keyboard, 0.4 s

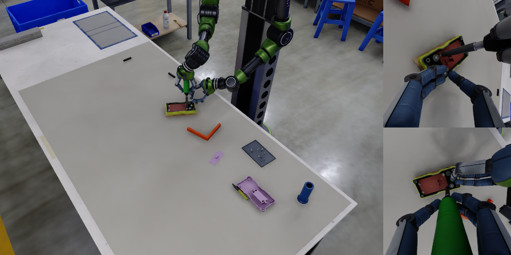R -31 1072 1288, 2 100 2, 99 -2 -10, 19, tips 0 -18 145, 12 16 146, -12 19 146. L 8 1159 1320, -69 72 -6, -66 -60 46, 4, tips 0 11 145, 12 -10 147, -12 -10 147. Base. Camera 1995, 0 73 69, 100 0 0

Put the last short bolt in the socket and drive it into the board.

R> a2 f3 s3 x15 thumb 0 -1 1
